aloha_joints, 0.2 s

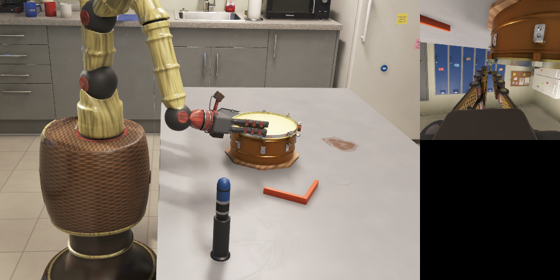R joints 48 6 40 113 111 69 14, 561 -232 151, 95 24 -21, -27 96 -11, 11. Torso joints 64. Base. Camera 264 -1623 694, 9 92 -39, 100 -8 3
[0.837, 0.100, 0.707, 1.966, 1.946, 1.209, 0.238, 0.08, 0.064, 0.000, 0.000, 0.000]

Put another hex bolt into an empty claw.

[0.836, 0.104, 0.710, 1.963, 1.949, 1.211, 0.234, 0.04, 0.064, 0.000, 0.000, 0.000]
